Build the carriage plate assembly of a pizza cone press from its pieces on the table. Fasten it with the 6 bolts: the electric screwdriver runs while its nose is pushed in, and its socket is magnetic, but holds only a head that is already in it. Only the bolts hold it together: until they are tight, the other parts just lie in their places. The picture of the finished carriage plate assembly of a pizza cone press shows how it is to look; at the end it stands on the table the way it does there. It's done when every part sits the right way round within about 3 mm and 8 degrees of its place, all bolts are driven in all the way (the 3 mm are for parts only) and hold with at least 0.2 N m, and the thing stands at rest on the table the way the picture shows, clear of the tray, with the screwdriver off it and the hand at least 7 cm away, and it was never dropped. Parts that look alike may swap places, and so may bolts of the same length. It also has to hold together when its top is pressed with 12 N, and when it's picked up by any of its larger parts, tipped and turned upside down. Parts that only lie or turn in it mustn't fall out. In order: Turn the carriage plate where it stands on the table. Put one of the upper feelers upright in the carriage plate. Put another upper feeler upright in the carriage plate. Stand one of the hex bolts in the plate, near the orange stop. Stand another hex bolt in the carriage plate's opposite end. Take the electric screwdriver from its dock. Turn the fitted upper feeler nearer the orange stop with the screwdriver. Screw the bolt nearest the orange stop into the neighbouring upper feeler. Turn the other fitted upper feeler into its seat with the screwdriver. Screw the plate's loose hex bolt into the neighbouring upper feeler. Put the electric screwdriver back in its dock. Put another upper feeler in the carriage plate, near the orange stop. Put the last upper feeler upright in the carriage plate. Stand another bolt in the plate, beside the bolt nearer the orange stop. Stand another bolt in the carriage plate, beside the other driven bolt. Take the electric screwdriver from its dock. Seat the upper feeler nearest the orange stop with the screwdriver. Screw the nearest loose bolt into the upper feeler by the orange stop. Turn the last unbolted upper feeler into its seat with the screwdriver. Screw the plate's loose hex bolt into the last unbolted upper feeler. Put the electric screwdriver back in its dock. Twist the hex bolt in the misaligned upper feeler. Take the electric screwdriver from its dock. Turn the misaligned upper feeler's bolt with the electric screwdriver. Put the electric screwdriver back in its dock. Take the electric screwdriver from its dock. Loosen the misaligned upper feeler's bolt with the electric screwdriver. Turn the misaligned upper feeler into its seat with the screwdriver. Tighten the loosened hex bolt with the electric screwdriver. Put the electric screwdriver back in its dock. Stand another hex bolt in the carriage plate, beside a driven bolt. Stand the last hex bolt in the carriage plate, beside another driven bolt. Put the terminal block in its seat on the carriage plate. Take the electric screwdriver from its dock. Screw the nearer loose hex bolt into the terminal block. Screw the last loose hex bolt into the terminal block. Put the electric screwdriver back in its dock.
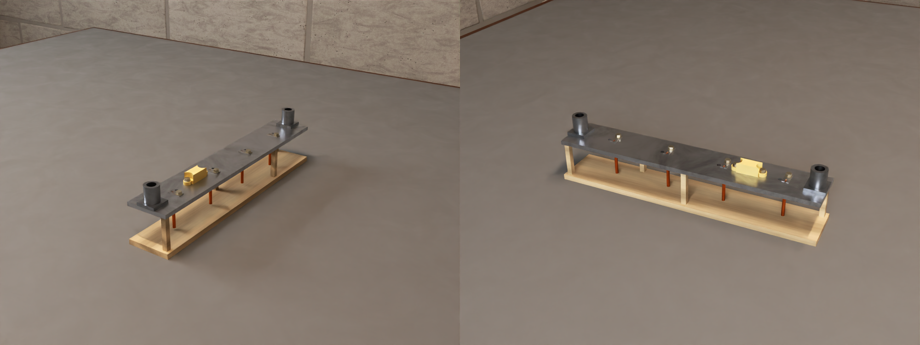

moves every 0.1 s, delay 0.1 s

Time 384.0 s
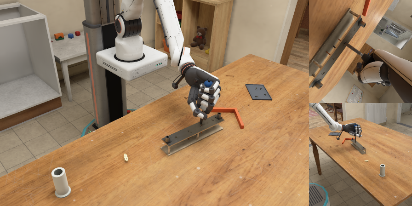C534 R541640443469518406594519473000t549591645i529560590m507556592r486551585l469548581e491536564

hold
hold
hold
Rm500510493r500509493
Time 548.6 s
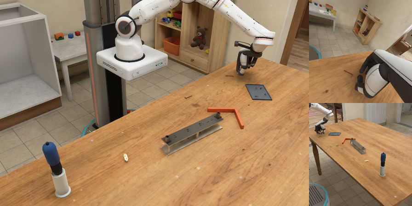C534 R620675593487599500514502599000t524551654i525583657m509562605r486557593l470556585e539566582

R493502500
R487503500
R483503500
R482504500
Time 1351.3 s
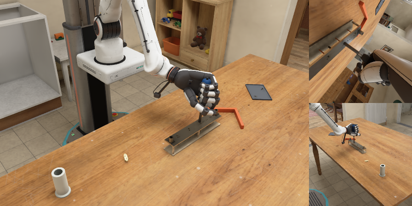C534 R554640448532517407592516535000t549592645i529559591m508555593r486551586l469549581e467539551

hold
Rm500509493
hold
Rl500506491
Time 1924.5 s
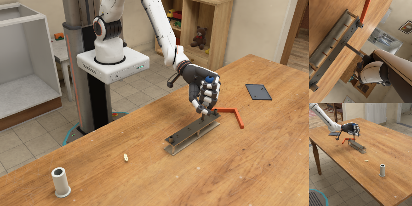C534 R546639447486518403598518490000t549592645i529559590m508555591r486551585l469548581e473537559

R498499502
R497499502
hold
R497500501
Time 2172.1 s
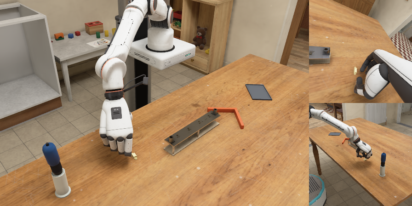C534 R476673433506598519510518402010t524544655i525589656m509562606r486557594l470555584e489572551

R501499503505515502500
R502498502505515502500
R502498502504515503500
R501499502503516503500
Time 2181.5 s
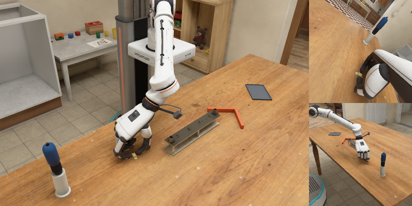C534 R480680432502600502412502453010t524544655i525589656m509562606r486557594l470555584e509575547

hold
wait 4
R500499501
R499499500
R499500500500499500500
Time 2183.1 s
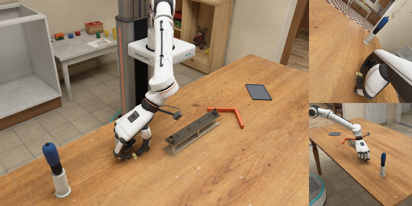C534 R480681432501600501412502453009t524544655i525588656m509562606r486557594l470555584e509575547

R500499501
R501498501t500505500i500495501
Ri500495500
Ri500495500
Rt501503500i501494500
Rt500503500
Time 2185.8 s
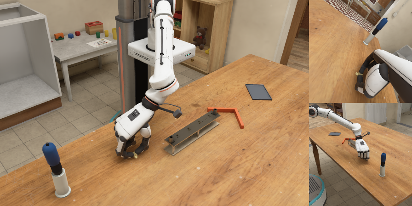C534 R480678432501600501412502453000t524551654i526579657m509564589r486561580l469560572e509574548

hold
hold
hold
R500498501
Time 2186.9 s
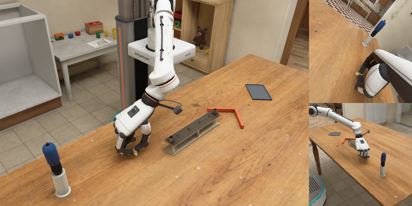C534 R480675432502600502412502452000t524551654i526579657m509564589r486561580l469560572e509572548

R511474507504490496500
R512474508504486494500
R513478509505484493500
R515480510505483494500
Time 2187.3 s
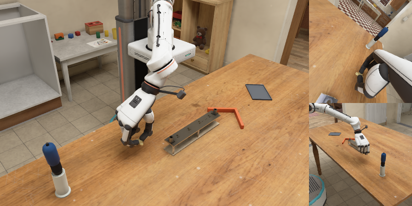C534 R485665434507599508422511438000t524551654i526579657m509564589r486561580l469560572e508564552

R519485510504483494500
R520488511503483494500
R521490512503483495500
R521491513503483495500
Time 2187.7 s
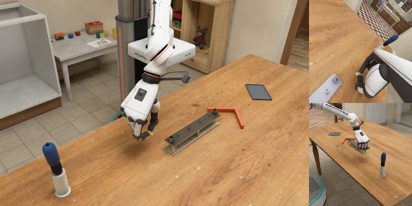C534 R494659439511598517442520421000t524551654i526579657m509564589r486561580l469560572e507558557

R522494513502482495500
R521496512501482495500
R521498513501483495500t502506498
R522498513501483495500
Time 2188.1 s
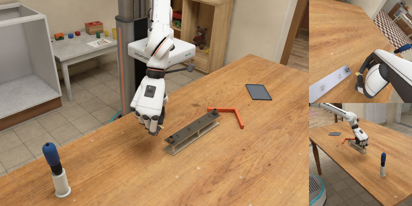C534 R504657443511597523467526409000t524551654i526579657m509564589r486561580l469560572e507553560

R523498514500482496500
R524498515499482496500
R524498516498483496500
R524499516497483496500
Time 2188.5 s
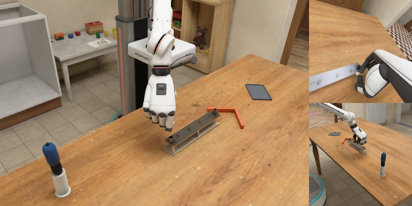C534 R514657449509596525494526404000t525551654i526579657m509564589r486561580l469560572e508549564

R525499516497483497500
R525500516496483497500
R526500517496483497500
R526499517495483498500
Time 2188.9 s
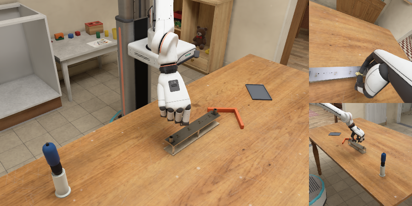C534 R525657455506597522520520404000t525551654i526579657m509564589r486561580l469560572e509545568

R526499517494483498500
R524500516494484498500
R523502516494485499500
R524502516494485499500
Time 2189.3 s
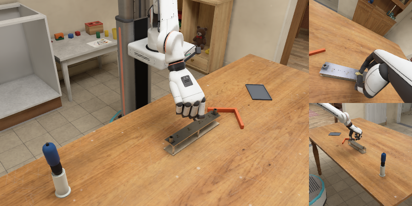C534 R535657461503599515542512410000t525551654i526579657m509564589r486561580l469560572e511541572

R525504516493485500500
R524507515493486501500
R520510513495489500500t500506498
R516512511497493500500
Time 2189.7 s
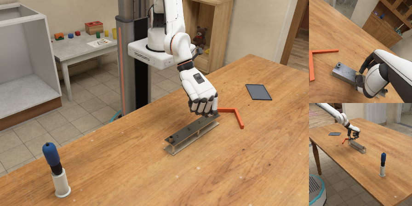C534 R546659467499600504561504421000t525551654i526579657m509564589r486561580l469560572e514538575

R509511507499496500500
R504508504
R501503501
hold
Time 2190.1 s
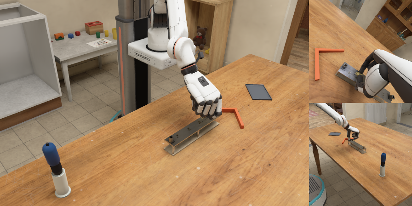C534 R551664469498600502567503426000t525551655i526579657m509564589r486561580l469560572e516539575

hold
R499499501
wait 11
Rt501506497
hold
hold
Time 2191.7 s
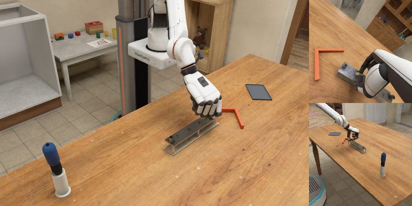C534 R551664469499600502567502426000t525551655i526579657m509564589r486561580l469560572e515539574

hold
hold
R500501501
R501503501
R501505501
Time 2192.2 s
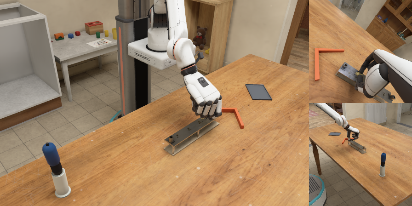C534 R551665469499600502567502426000t525551654i526579657m509564589r486561580l469560572e515539574

R501505501t501506498
R500504501
R500502501
R499501501
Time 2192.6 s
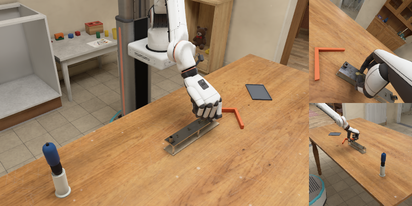C534 R552667469498600502567502426000t525551655i526579657m509564589r486561580l469560572e516540573

hold
hold
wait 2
R500499501499499499500
hold
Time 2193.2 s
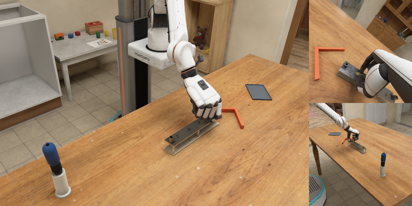C534 R552667469499600502567502426000t525551655i526579657m509564589r486561580l469560572e516541573

R500500501
R501500501
R501501501
hold
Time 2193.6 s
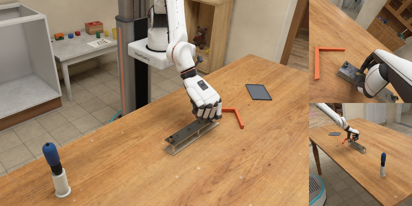C534 R552668469499600501567501426000t525551655i526579657m509564589r486561580l469560572e516541573

R500500501
R500500500
R500501500
R501500502
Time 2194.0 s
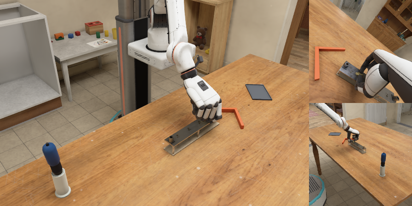C534 R552668469499600501567501426000t525551655i526579657m509564589r486561580l469560572e516541572

R500500502
R500500502
R499500502
R499500502
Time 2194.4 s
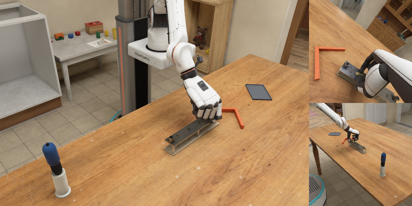C534 R552668469499600501567501426000t525551654i526579657m509564589r486561580l469560572e516541572

R498500501
hold
R499500500
R500500500
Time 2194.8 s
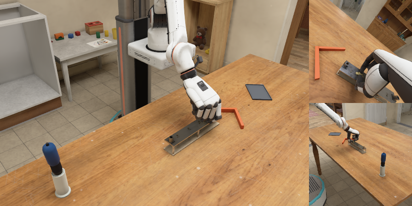C534 R552668469499600501567501426000t525551654i526579657m509564589r486561580l469560572e516541572

R501500500
Rt500507497i501493497
R501500501
hold
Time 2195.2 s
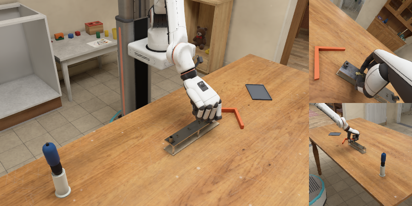C534 R552669469499600501567501426000t525552654i527577656m509564589r486561579l469560572e516541572

R499499502
hold
R500500501
R500500501
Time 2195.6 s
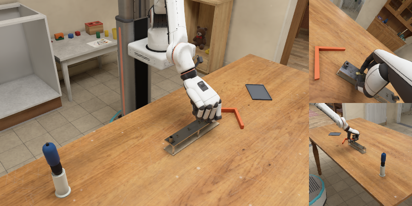C534 R552669469499600501567501426000t525553654i526577656m509564589r486561579l469560572e516541572

hold
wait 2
Rt500504498i500496498
Rt500501500i500499500
Rt500499500i500501500
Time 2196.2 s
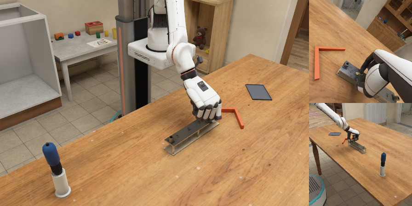C534 R552669469499600501567501426000t525552654i526577656m509564589r486561579l469560572e516541572

Rt500498500i500502500
Rt500497500i500503500
Rt500497500i500504500
Rt500493500i499509500m500499504r500498503l500499503
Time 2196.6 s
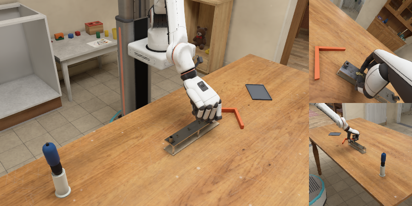C534 R552669469499600501567501426000t525550654i526579656m509564589r486561579l469560572e516541572

Ri499509500m500498509r500497508l501497507
Rt500496500i499506501m500497511r500496509l501496508
Ri499502501m499499510r500498509l501498508
Rt500501500m499500507r500499506
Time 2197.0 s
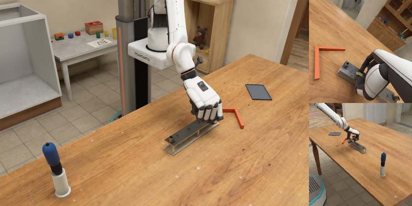C534 R552669469499600501567501426009t525544654i525588656m509561599r486557588l470556580e516541572

Rr500500504l500500503
Rm500501502
Rr500500501
Rm500501501
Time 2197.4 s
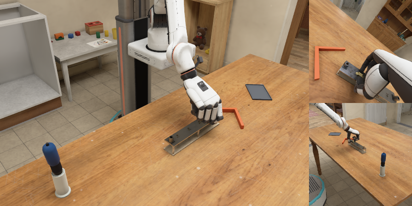C534 R552669469499600501567501426008t525545654i525588656m509562604r486557593l469556584e516541572

Rm500500501l501500501
hold
hold
R500498501
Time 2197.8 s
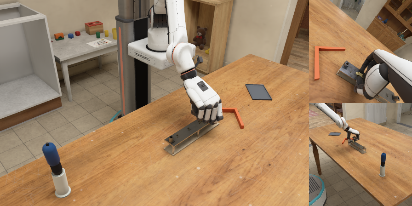C534 R552669469499600501567501426008t525545654i525588656m509562605r486557593l470556585e516541572

R499495501
R498492500
R496489498
R493489494
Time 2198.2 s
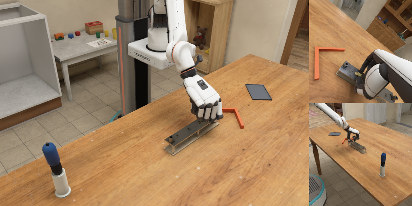C534 R551667469499600501567501426008t525545654i525588656m509562605r486557593l470556585e515541573

R490491492
R491495494
R494497496
R497498499
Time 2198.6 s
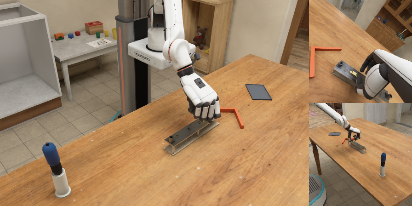C534 R548664466499600501567501426008t525545654i525588656m509562605r486557593l470556585e514541572

hold
hold
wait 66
Rt500499502i500502503m500500501
Rt500490512i499514514m499501516r500499507l500499501
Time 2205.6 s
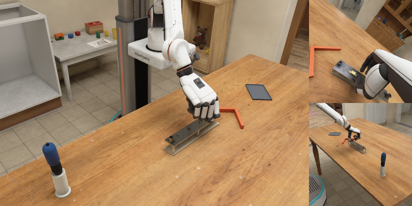C534 R547664465499600501567501426008t525545654i525588656m509562605r486557593l470556585e514541572

Rt499470522i500536522m498518547r499503536l501496520
Rt500453519i502550516m497561566r497540571l498514554
Rt498453508i502541505m498580552r495579569l491560565
Rt498469499i503518499m499566522r497579539l488591537
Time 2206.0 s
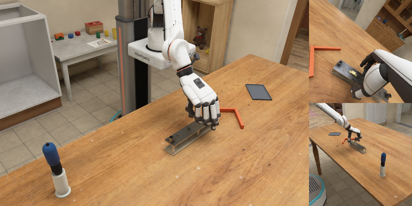C534 R547664465499600501567501426067t524516676i524626679m507581656r485561635l471552611e514541572

Ri504508498r500554507l489574505
Rt499495499m500511499r501523498l498535491
Rr501511498l501510496
Rr500504499
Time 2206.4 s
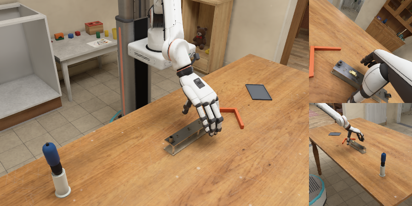C534 R547664465499600501568501426136t522484675i529647677m505648678r482648673l459645647e514541572

Rl501500500
R500497501l501500500
R500492501
R500486501l500501500
